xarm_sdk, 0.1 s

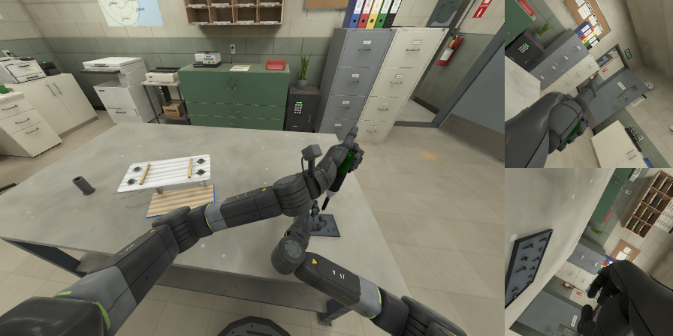R 460 -177 886, 41 -89 -21, 91 42 0, 3, tips 18 33 107, 18 60 108, 6 43 74, -10 40 66, -21 39 60. L 460 -232 1126, 4 -100 5, -100 -4 -5, 0, tips 65 -95 79, 22 -45 81, 5 -43 80, -11 -40 79, -29 -49 79. Base. Head 7 38. Camera 105 10 1376, 75 10 -65, 13 -99 -1
right.set_servo_cartesian([460.5, -176.7, 885.6, 179.4, 77.7, 114.3])
right.set_gripper_position(30)
right.move_thumb(17.7, 33.4, 106.6)
right.move_index(18.1, 60.2, 108.2)
right.move_middle(6.4, 43.4, 73.9)
right.move_ring(-9.7, 40.3, 66.0)
right.move_little(-21.4, 39.2, 59.6)
left.set_servo_cartesian([459.9, -231.6, 1126.3, -40.6, -86.0, 133.0])
left.set_gripper_position(0)
left.move_thumb(65.4, -95.3, 79.3)
left.move_index(21.5, -45.0, 81.0)
left.move_middle(4.6, -43.0, 80.2)
left.move_ring(-11.3, -40.3, 78.9)
left.move_little(-28.7, -48.6, 79.1)
base.move(0.0, 0.0, 0.0)
head.move(7.4, 37.7)

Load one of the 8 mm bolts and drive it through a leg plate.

right.set_servo_cartesian([455.2, -166.7, 885.7, 182.1, 74.8, 118.4])
right.set_gripper_position(29)
right.move_thumb(17.8, 34.1, 106.6)
right.move_index(18.1, 59.8, 108.0)
right.move_middle(6.3, 43.4, 74.0)
right.move_ring(-9.7, 40.3, 66.2)
right.move_little(-21.3, 39.2, 59.2)
left.set_servo_cartesian([469.0, -231.3, 1161.0, -44.8, -86.4, 137.2])
left.set_gripper_position(5)
left.move_thumb(64.0, -95.7, 79.8)
left.move_index(22.4, -45.8, 76.6)
left.move_middle(4.7, -43.7, 74.8)
left.move_ring(-11.4, -40.2, 75.6)
left.move_little(-28.7, -48.0, 77.6)
